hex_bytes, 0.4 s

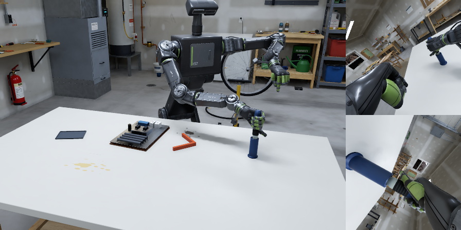R 382 559 1247, -12 26 -96, 99 5 -11, 0, tips 65 97 78, 21 31 70, 5 29 60, -11 28 55, -27 37 70. L 565 457 1563, 4 94 -33, -14 34 93, 0, tips 21 -44 80, 17 -47 124, 6 -44 74, -10 -40 66, -22 -38 60. Base. Camera 1476, 0 36 93, 100 0 0

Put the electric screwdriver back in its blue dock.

84680980C800800800FEA800800800800800800800800800800800800800800800800800800800800800FFF800800800800800800800800800800800800800800800800800800
